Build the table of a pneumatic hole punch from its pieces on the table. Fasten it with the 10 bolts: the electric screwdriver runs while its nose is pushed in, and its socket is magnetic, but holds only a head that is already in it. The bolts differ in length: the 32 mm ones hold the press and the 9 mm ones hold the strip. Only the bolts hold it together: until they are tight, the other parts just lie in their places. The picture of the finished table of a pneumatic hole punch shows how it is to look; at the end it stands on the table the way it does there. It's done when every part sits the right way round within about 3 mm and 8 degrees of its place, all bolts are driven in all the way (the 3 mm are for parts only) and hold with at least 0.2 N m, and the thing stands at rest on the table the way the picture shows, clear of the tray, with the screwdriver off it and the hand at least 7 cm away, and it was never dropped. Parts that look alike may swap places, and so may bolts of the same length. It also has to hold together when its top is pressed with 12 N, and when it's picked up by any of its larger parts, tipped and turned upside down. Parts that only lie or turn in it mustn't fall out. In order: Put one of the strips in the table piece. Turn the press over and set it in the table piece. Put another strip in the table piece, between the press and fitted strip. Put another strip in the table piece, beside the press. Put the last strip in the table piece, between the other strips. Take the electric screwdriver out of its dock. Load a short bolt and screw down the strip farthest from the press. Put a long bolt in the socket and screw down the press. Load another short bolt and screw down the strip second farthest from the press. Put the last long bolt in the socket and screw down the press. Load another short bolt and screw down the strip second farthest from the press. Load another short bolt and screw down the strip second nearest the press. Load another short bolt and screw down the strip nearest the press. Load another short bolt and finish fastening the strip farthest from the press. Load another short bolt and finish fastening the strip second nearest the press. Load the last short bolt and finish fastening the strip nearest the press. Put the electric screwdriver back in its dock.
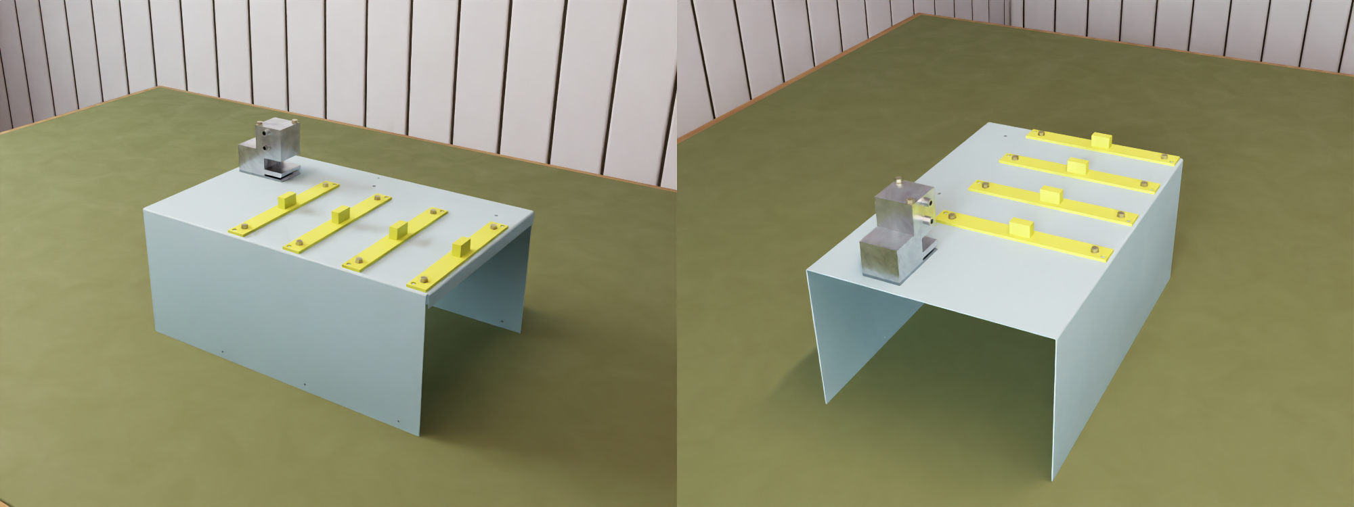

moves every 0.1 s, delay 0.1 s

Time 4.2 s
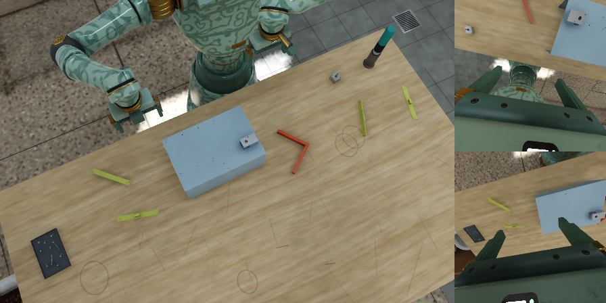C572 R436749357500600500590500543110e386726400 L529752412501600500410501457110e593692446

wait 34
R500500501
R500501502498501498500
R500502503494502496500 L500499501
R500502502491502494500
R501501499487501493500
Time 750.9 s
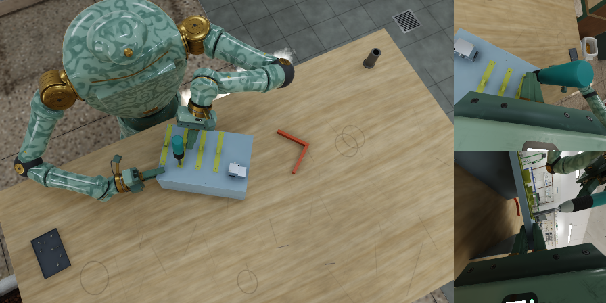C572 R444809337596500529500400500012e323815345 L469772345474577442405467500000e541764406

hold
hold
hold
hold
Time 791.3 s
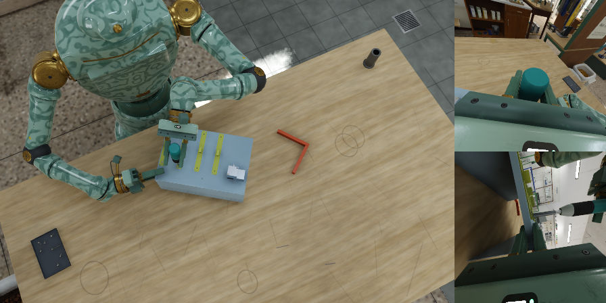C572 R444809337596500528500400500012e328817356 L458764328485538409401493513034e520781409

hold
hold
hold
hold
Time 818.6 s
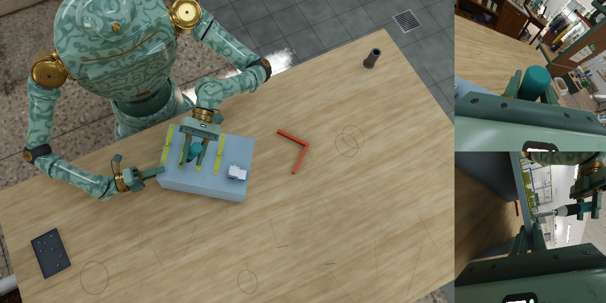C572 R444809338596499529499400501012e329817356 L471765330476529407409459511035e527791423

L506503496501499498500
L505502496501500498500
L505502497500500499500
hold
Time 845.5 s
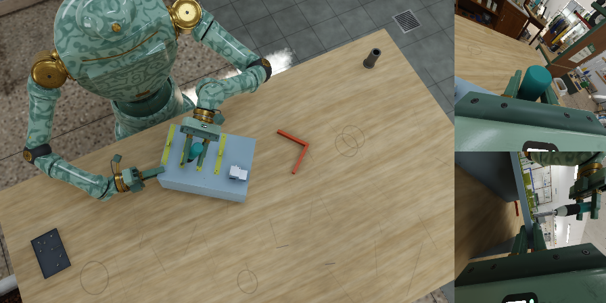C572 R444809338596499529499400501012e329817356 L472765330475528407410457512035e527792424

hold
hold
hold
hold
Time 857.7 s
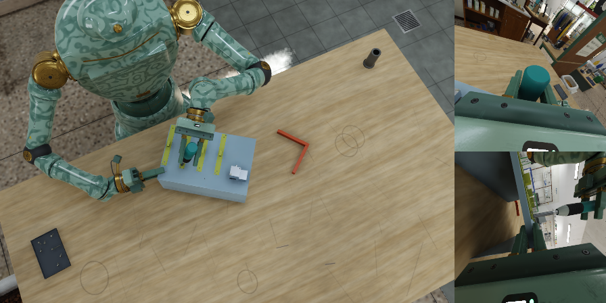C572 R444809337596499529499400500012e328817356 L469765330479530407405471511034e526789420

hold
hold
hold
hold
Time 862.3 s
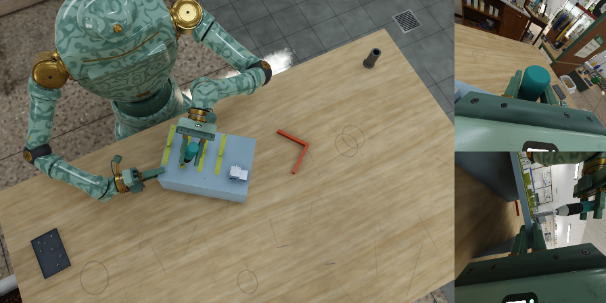C572 R444809337596499529499400500012e329817356 L470765329478530407406468512034e526789420

hold
L501499501500500501514
L500500501500500501511
hold
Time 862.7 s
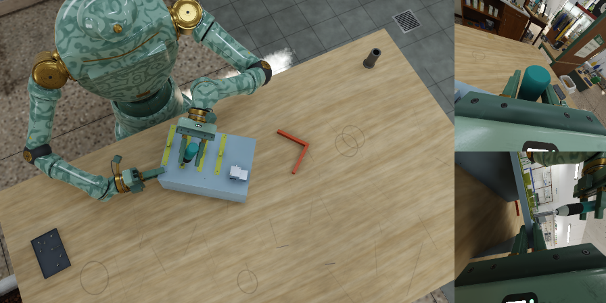C572 R444809337596499529499400500012e329817356 L470764330478530407406468512048e526789420

hold
L500500499500500500519
hold
hold
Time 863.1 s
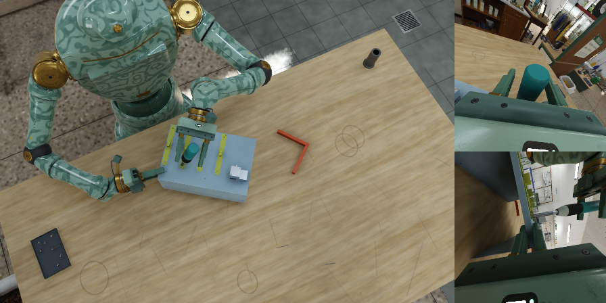C572 R444809337596499529499400500012e329817356 L470765330478530407406468512064e526789421

hold
L501500500500500500505
L500500501
L500499503500500500515
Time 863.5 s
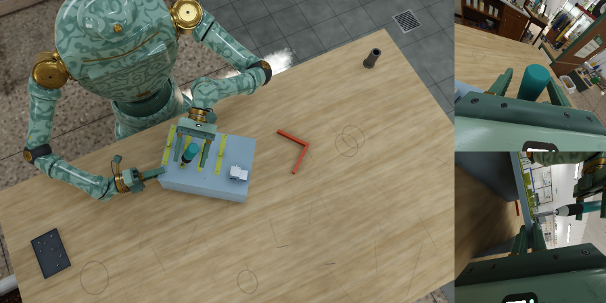C572 R444809337596499529499400500012e329817356 L470765330478530407406468512069e526789421

L501499505
L501500507501500499500
L497506507501500497500
L493515504501500493500
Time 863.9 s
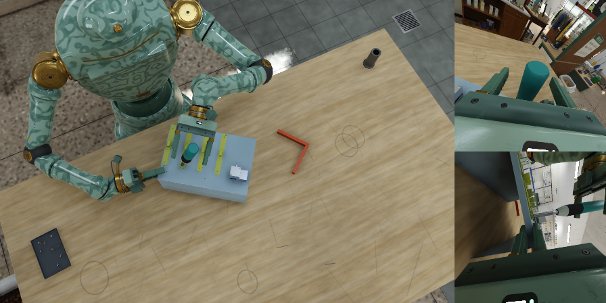C572 R444809337596499529499400500012e329817356 L470765332479531407406469512084e527789422

L491521502501500491500
L490522501501501491500
L492521501502501492500
L494520501502500493500
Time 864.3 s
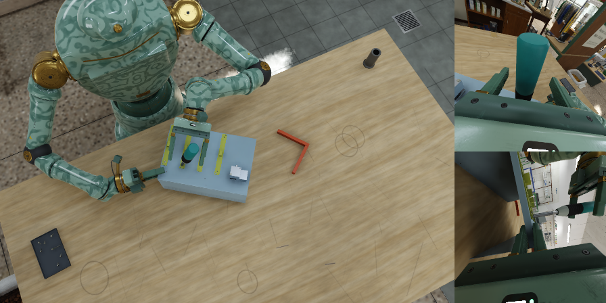C572 R444809337596499528499400500012e329817356 L466773333482534408403481512084e526792421

L496519501501500493500
L496518501501501493500
L496518501502501494500
L495517500502501494500
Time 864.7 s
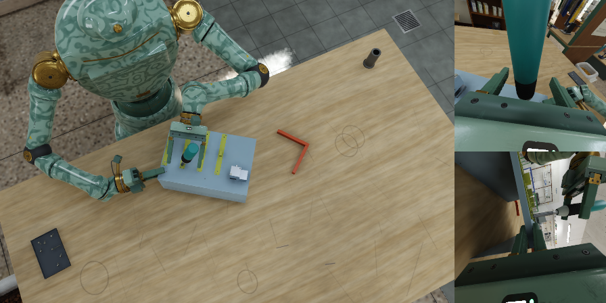C572 R444809337596499528499400500012e329817356 L464783334485538409401492513084e524795421

L495515500501501494500
L496513500501500495500
L497510500501500497500
L499506500
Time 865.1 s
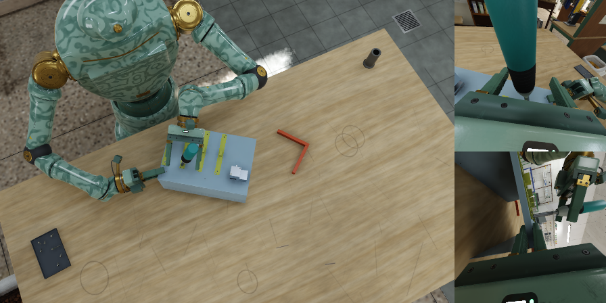C572 R444809337596499528499400500012e329817356 L462788334487541410401498513084e523797421

L500503500500500499500
hold
hold
hold
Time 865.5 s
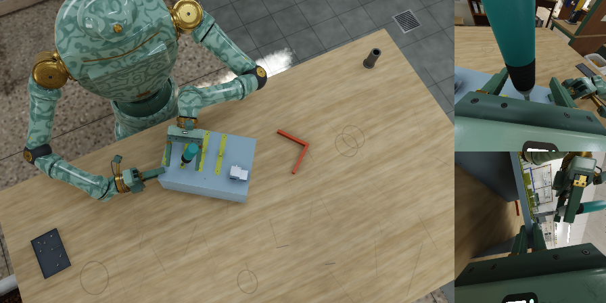C572 R445809337596499529499400500012e329817356 L462789334488541410401500513084e523797421

L500500500
hold
hold
hold
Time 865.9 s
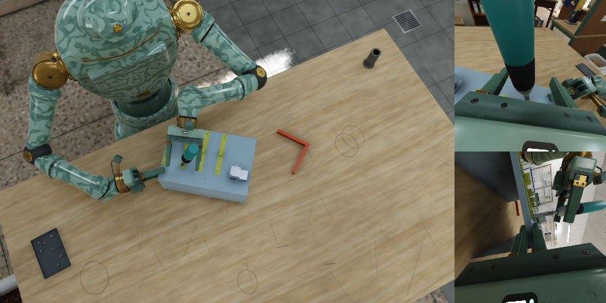C572 R445809337596499529499400500012e329817356 L462789334488541410401500513084e523798421

hold
hold
hold
hold
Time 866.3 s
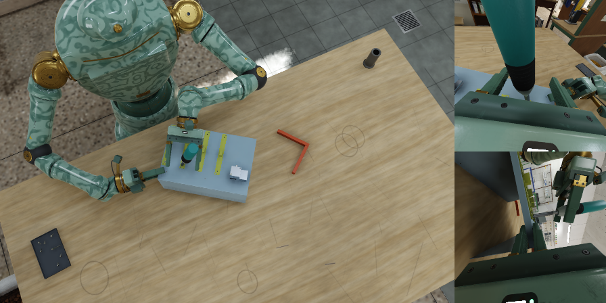C572 R445809337596499529499400500012e329817356 L462789334488541410401500513084e523798421

hold
hold
hold
hold
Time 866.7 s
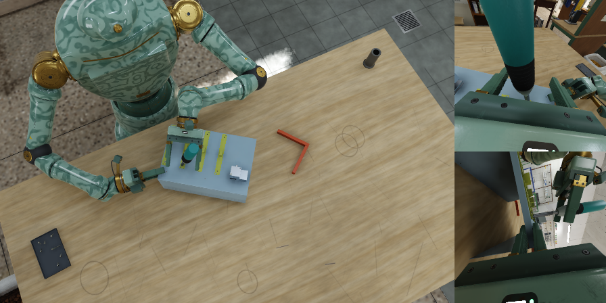C572 R445809337596499528499400500012e329817356 L462789334488541410401500513084e523798421

hold
hold
hold
hold
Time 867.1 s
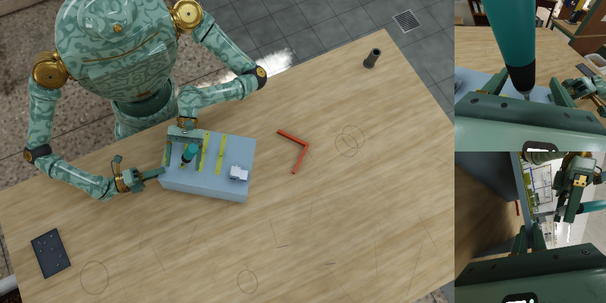C572 R445809337596499528499400500012e329817356 L462789334488541410401500513084e523798421

hold
hold
hold
hold
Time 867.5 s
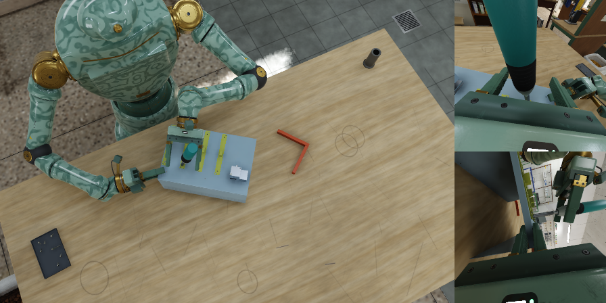C572 R445809337596499528499400500012e329817356 L462789334488541410401500513084e523798421

hold
hold
hold
hold
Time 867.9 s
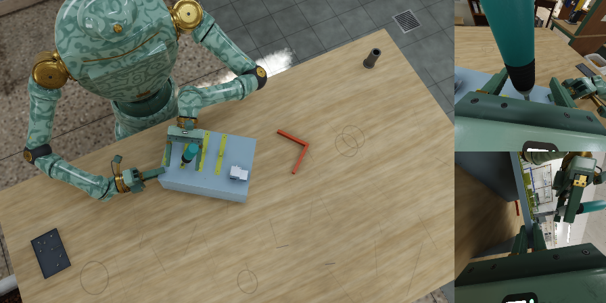C572 R445809337596499528499400500012e329817356 L462789334488541410401500513084e523798421

hold
hold
hold
hold
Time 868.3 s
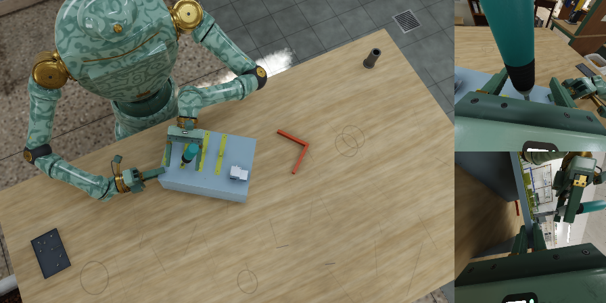C572 R445809337596499528499400500012e329817356 L462789334488541410401500513084e523798421

hold
hold
hold
hold
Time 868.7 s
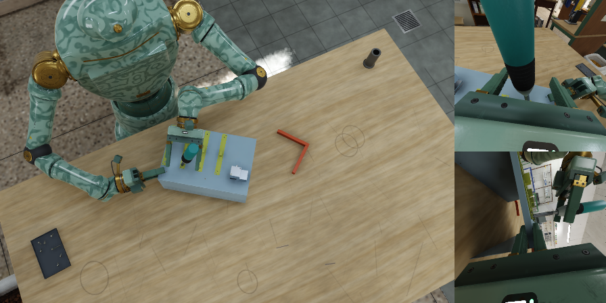C572 R445809337596499528499400500012e329817356 L462789334488541410401500513084e523798421

hold
hold
hold
hold
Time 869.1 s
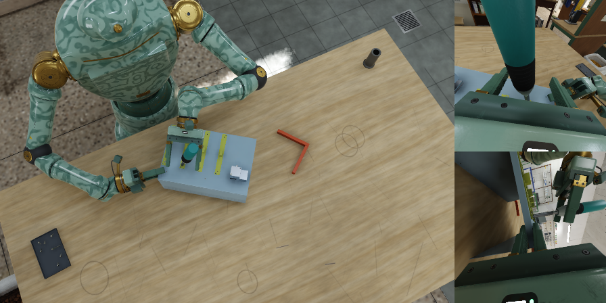C572 R445809337596499528499400500012e329817356 L462789334488541410401500513084e523798421

hold
hold
hold
hold
